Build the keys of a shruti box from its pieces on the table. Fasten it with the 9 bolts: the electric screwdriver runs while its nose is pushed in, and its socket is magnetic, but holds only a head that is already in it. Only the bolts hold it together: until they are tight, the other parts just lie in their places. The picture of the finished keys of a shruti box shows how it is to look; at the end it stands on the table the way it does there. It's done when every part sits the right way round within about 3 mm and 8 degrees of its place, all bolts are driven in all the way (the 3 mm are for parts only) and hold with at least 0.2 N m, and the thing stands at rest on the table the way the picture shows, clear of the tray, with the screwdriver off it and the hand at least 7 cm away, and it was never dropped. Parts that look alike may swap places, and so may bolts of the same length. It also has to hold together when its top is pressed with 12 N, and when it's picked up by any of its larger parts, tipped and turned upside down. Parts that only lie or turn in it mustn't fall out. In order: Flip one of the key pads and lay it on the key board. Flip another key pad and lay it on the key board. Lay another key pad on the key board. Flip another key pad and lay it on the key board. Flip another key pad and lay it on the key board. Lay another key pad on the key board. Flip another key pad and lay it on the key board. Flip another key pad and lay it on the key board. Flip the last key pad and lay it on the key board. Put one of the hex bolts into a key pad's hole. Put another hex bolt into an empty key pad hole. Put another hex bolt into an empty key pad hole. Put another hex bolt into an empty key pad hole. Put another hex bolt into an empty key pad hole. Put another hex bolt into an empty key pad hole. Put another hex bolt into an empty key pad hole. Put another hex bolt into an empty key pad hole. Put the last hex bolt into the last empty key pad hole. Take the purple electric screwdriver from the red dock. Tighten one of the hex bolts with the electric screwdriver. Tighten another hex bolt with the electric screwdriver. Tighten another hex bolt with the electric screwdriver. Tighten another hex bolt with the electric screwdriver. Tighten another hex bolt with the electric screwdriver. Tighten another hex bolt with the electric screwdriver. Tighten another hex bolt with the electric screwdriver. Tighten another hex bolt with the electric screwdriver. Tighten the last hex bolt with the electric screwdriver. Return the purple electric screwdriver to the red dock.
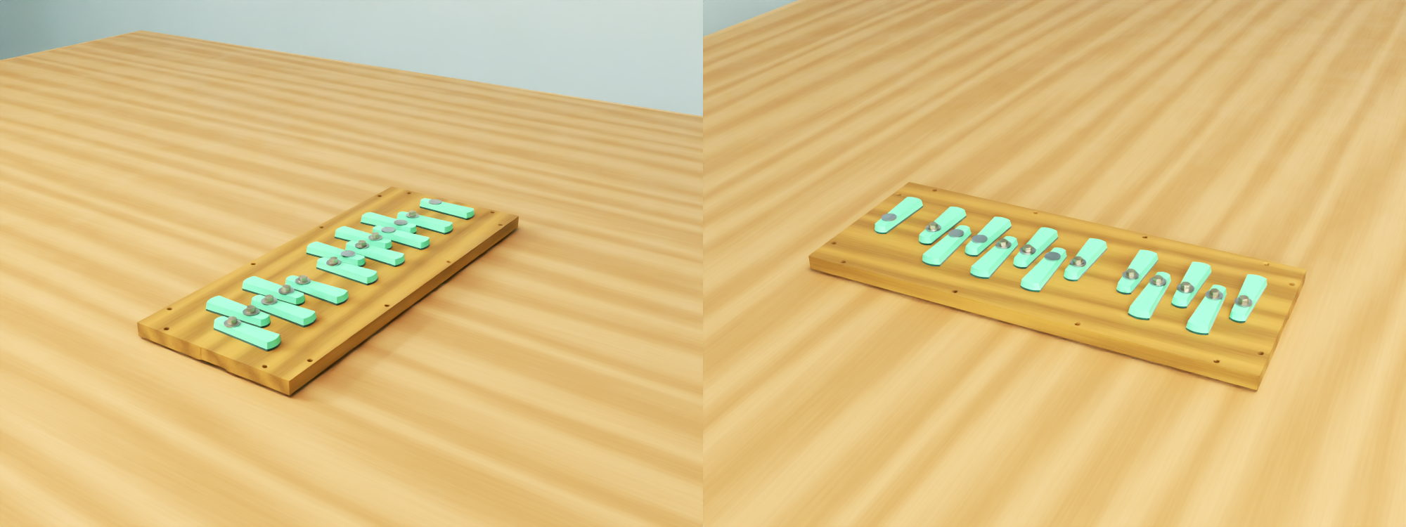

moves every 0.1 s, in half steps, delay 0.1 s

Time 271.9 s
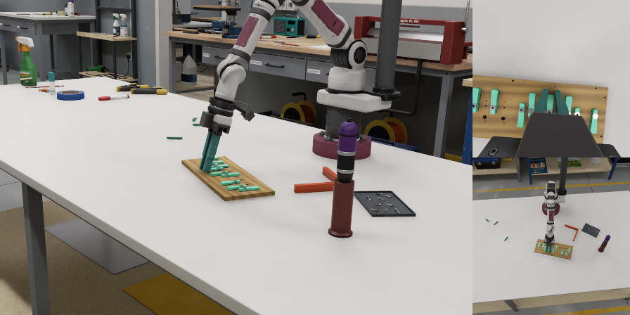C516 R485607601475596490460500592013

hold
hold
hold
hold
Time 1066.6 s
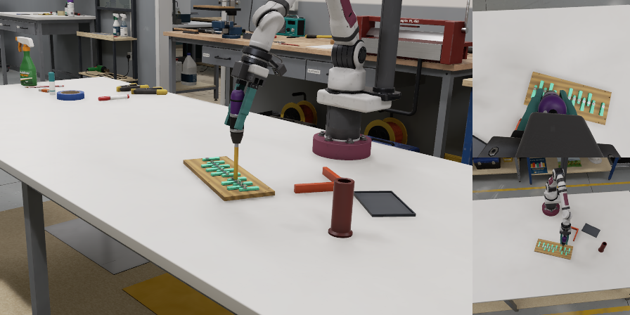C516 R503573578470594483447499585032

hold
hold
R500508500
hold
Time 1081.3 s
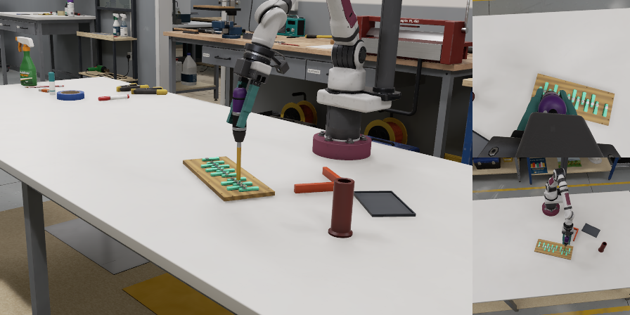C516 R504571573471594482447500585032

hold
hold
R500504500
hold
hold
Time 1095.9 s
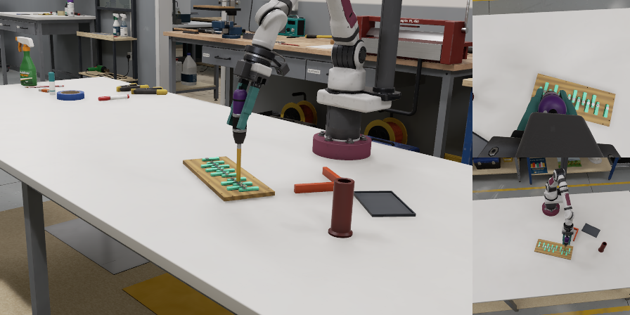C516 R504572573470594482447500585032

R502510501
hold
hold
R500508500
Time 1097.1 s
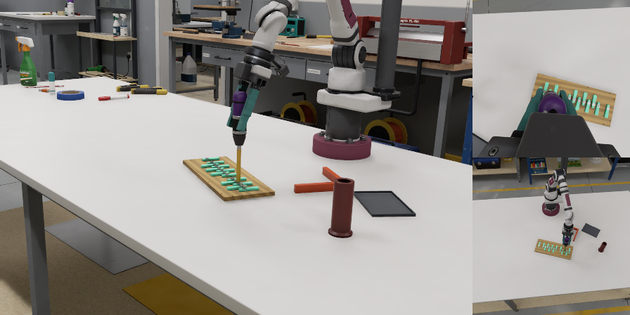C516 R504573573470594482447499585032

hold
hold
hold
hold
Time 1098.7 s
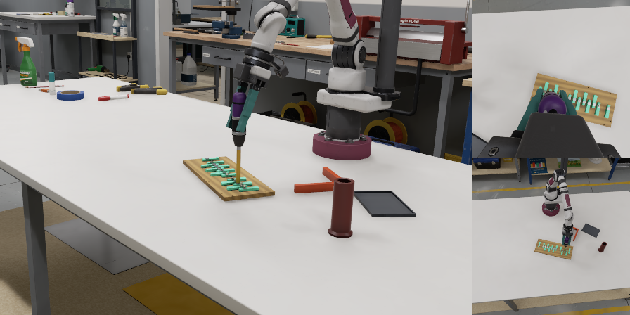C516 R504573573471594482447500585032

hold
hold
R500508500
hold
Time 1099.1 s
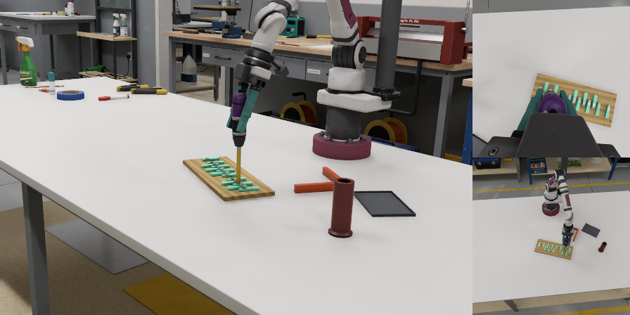C516 R504573573471594482447500585032

hold
R500508500
R502508501
hold
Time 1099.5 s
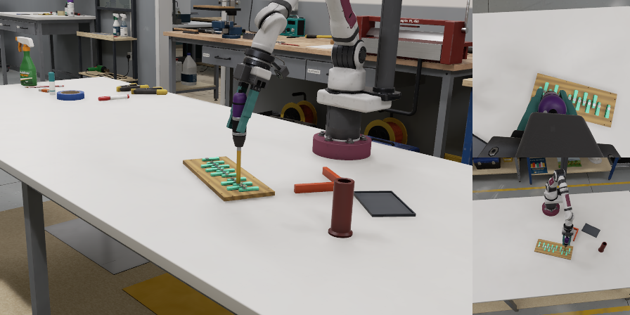C516 R504573573471594482447499585032

R499508502
hold
hold
R500508500
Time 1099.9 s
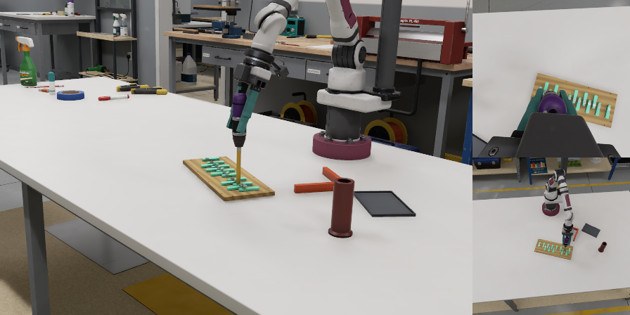C516 R504574573471594482446500584032

hold
hold
R502510501
hold
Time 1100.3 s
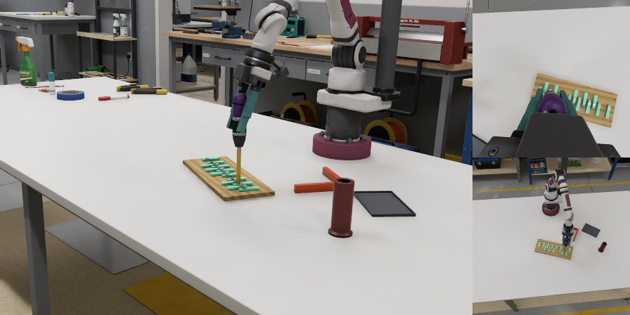C516 R504574573471594482447500585032

hold
hold
hold
hold
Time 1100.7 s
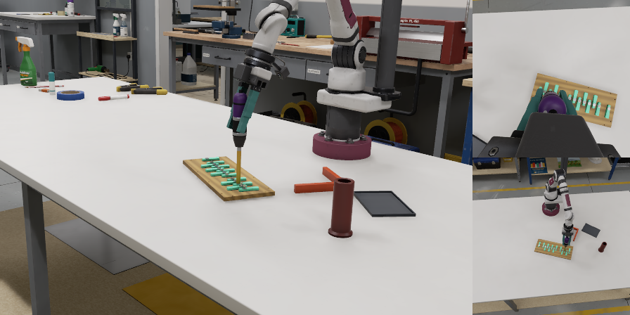C516 R504574573470594482447499585032

hold
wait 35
R499506502
R499500502
R502496501
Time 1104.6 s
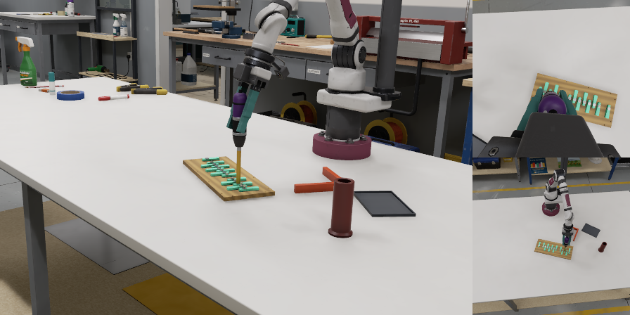C516 R504573573471594482447500585032

R500498500
R502500497503500500500
R504498495506500502500
R507498490509500504500
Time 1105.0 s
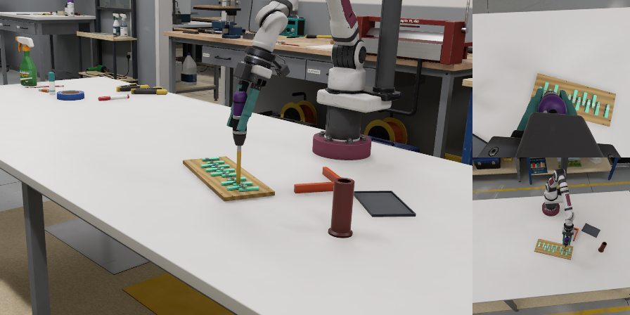C516 R504573573470594483447498585032

R510498487511500506500
R510498483512500507500
R510498480514500508500
R510500477513500510500
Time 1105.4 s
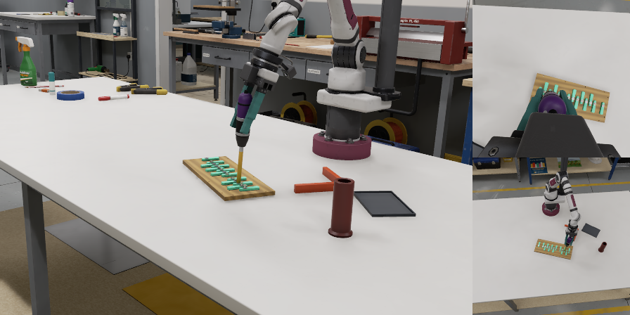C516 R506573570465593493448486584032

R511500476513500510500
R511500478513498510500
R512504481513498510500
R509502484513500510500
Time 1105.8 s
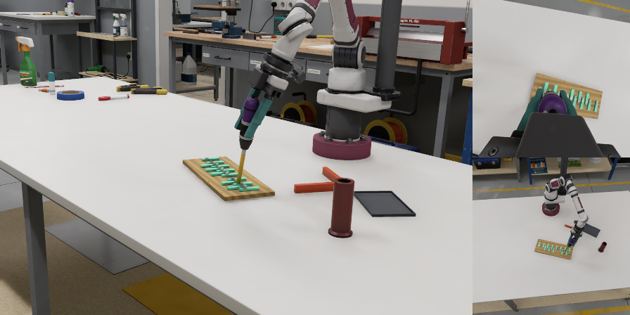C516 R508573566458590504449473582032

R510500487510500507500
R506498492506498505500
R502498497
R501496498502500501500
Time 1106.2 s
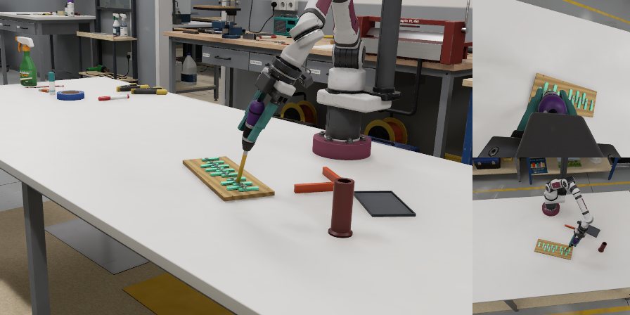C516 R510574563453588510451464579032

R500492500
R497486508494500495500
R488478519481500488500
R482478524475500484500
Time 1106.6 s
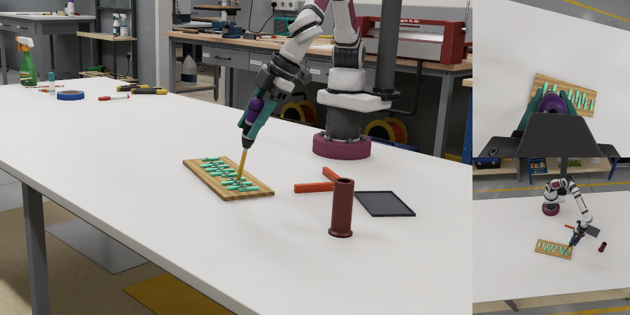C516 R509572564455589507450469581032

R482486524473500483500
R483492522474500485500
R484496521477500488500
R487498518483500490500
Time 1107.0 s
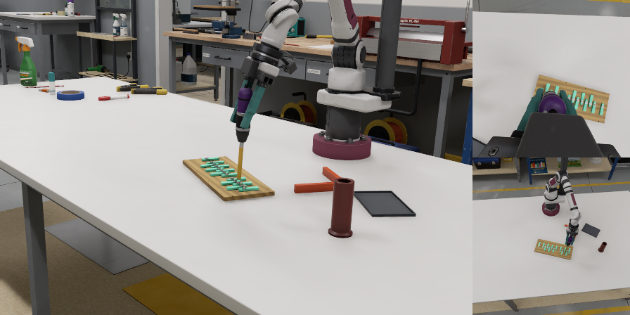C516 R505569569466593488447492584032

R492500511492502494500
hold
hold
R502498501
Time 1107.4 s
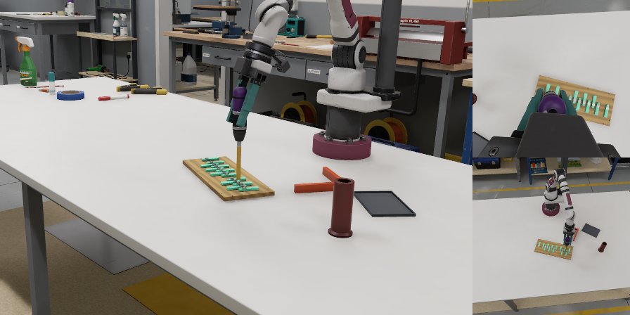C516 R504569571470594483448499585032

hold
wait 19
R501498498
R503500492
R506502489
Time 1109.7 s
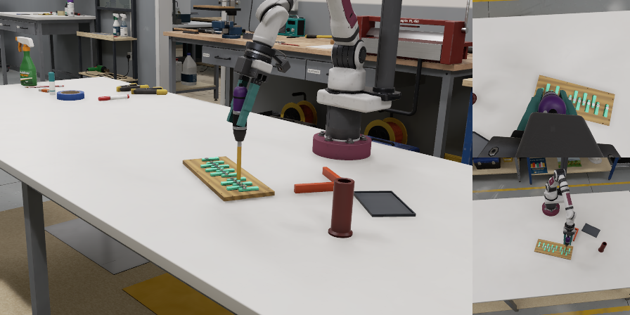C516 R504569571470594483448499585032

R506500492
R505498494
R505498494
R504500495
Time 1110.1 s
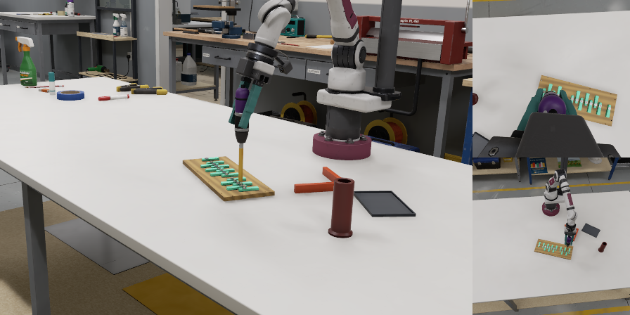C516 R505570569470594483448499585032

hold
hold
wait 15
R500500500
R500502500
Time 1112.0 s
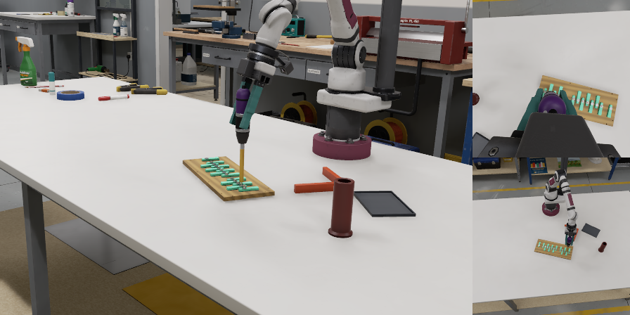C516 R505570569470594483448499585032

hold
R500500500
hold
R500500500
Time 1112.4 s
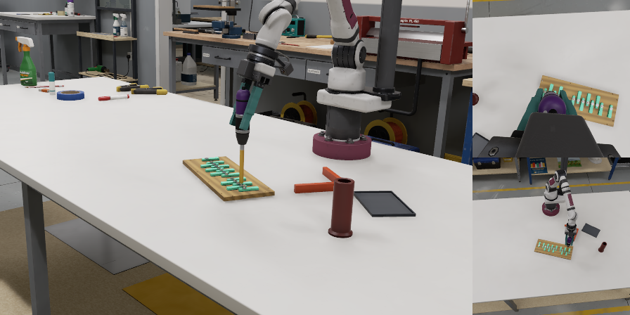C516 R505571569470594483448499585032

hold
R500502500
hold
R500504500
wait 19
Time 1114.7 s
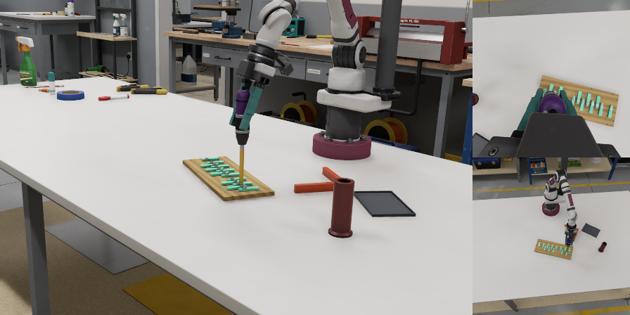C516 R505571569470594483448499585032

hold
hold
hold
hold
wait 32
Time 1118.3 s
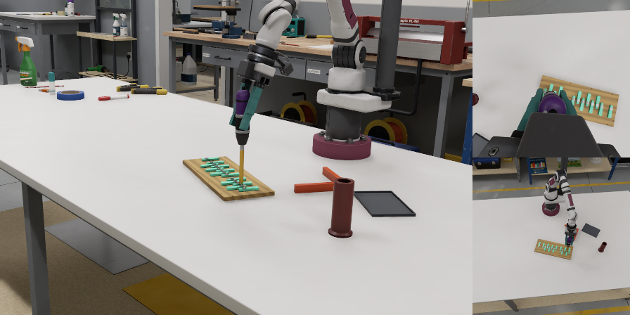C516 R505571569470594483448499585032

hold
hold
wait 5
R500506500
R502508501
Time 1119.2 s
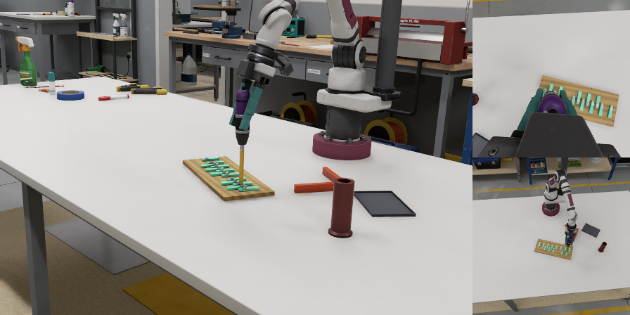C516 R505571569470594483448499585032

R502510501
R500510500
R500510500
hold
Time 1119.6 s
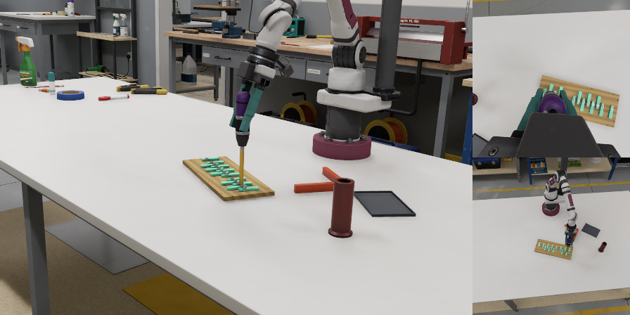C516 R505572569470594483447499585032

R502508501
hold
hold
R500508500
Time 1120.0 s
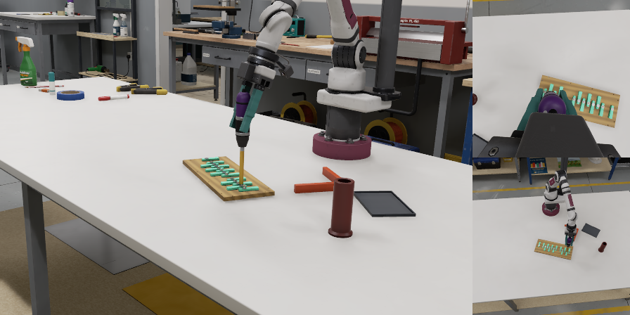C516 R505572569469594483447499585032

hold
hold
hold
R500508500
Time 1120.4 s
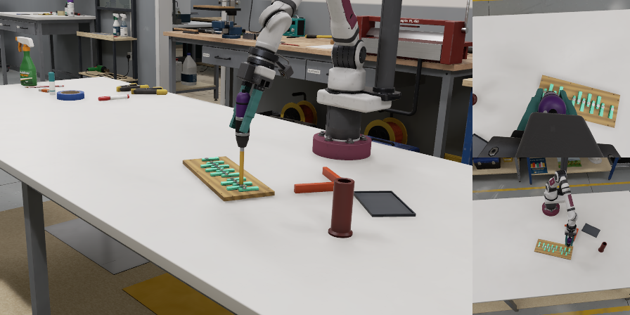C516 R505572569470594483447499585032

hold
R500508500
hold
hold
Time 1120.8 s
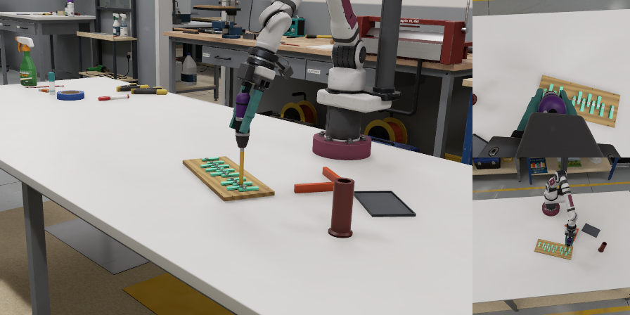C516 R505572569470594483447499585032

R500508500
hold
R500508500
hold
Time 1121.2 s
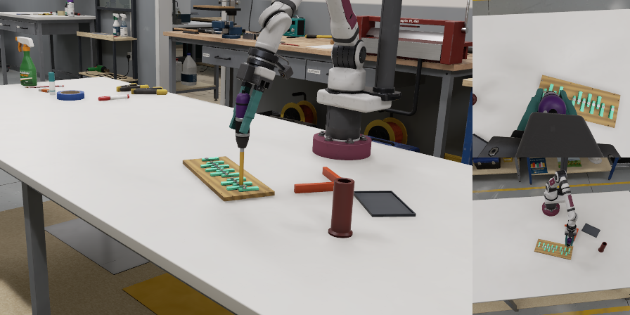C516 R505573569470594483447499585032

hold
hold
hold
R501508498
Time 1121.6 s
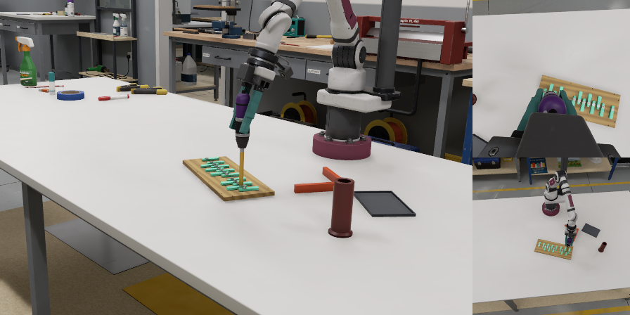C516 R505573569470594483447499585032

hold
R500506500
hold
R502508501498500499500
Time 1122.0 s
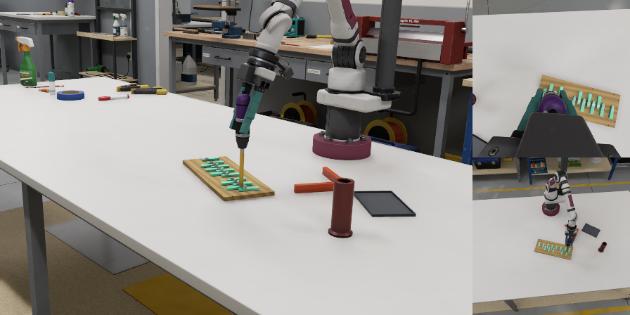C516 R505573568470594483447498585032

hold
R499508502
hold
hold
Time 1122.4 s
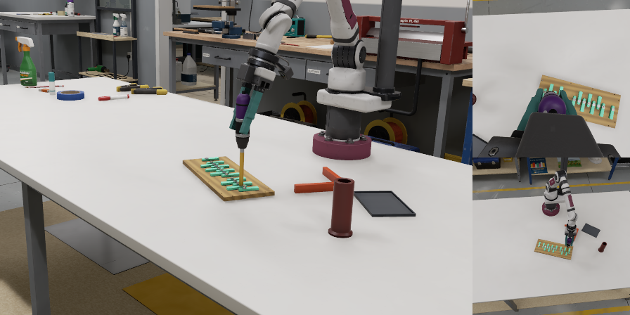C516 R505573569470594483447499585032

hold
hold
hold
R502508501
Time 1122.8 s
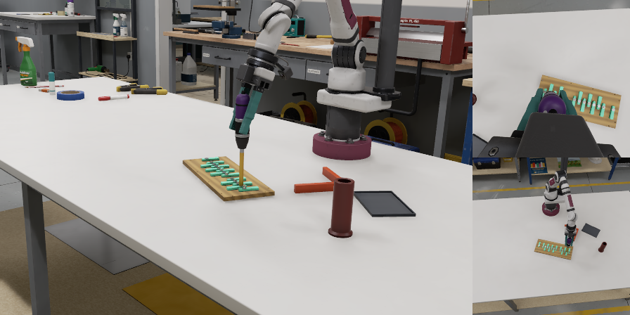C516 R505573569470594482447499585032

hold
hold
hold
R500508500
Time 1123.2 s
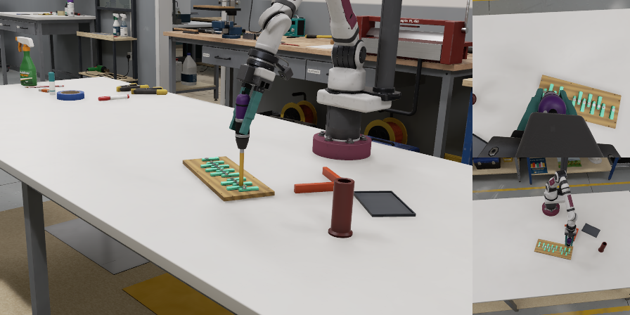C516 R505573569470594482447499585032

hold
hold
hold
hold
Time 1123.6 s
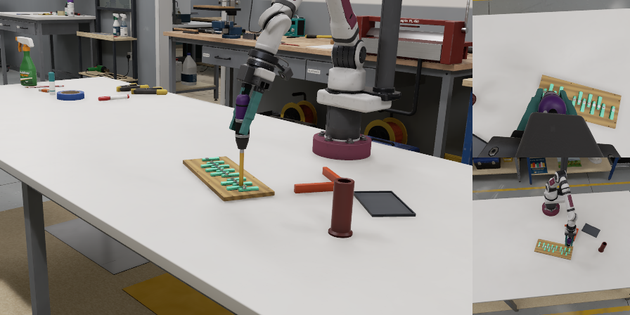C516 R505573569470594483447499585032

hold
R500510500
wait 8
R500506500
R499500502
R500496500
R500498500
